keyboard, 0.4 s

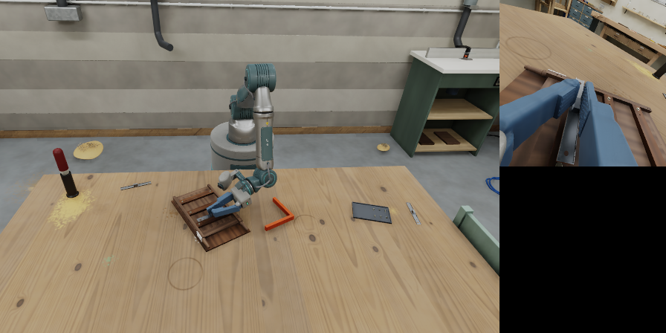R -116 830 912, -81 30 -50, -55 -10 83, 7. Base. Camera 1654, 2 56 82, 100 -3 0

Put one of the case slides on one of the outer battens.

> a3 f5 s4 l1
